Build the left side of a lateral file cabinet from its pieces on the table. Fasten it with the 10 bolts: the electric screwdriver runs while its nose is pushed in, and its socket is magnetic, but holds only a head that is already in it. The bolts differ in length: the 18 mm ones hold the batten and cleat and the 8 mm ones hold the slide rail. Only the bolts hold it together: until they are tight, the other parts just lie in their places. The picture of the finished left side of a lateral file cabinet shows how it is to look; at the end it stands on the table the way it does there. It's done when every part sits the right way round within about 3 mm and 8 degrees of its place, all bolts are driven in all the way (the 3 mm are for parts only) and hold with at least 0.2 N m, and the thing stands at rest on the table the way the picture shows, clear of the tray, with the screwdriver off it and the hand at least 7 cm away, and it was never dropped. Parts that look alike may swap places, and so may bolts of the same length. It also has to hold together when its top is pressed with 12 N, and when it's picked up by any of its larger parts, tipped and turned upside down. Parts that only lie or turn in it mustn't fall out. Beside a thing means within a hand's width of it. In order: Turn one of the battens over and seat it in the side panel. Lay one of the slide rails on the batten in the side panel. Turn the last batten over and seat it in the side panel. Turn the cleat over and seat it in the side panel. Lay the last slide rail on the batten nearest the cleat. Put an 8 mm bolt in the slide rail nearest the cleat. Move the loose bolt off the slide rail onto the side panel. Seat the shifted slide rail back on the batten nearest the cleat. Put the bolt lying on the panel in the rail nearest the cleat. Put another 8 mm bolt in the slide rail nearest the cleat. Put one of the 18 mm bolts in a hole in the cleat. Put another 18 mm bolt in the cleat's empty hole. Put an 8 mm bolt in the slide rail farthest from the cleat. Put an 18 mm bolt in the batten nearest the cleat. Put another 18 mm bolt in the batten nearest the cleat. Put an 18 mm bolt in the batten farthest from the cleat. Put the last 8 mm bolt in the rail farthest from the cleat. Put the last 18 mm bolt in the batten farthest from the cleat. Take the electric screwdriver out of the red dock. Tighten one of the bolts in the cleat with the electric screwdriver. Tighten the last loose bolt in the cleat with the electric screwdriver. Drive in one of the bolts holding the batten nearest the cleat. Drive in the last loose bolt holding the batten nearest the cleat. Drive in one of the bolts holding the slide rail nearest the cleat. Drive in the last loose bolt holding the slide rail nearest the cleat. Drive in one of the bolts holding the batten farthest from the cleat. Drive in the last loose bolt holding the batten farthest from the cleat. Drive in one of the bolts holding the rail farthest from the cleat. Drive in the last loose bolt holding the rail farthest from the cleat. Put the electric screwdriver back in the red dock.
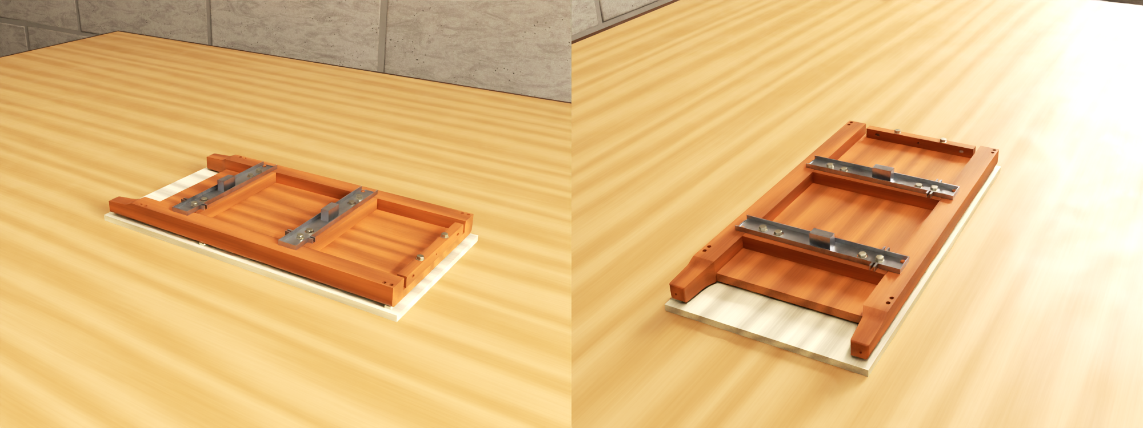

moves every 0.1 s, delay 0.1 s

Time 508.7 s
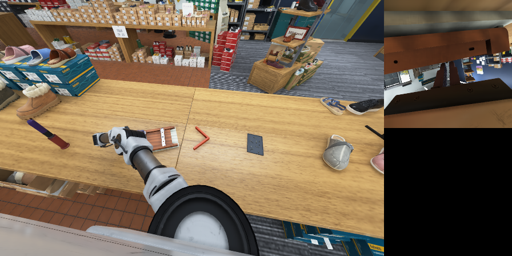C550 R423665380578537550445503584016e446597315 E509550

hold
hold
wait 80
R500499500
R500496500
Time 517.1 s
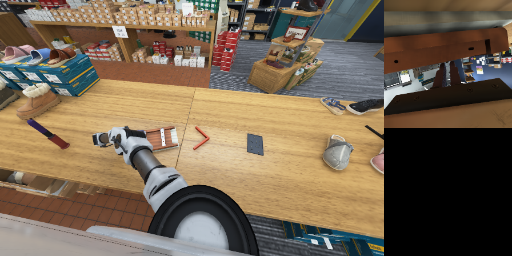C550 R423665380578538550445503584011e446597315 E509550

R502492500
R506487499500500501500
R514483498499500503500
R526483497498501505500e537464531
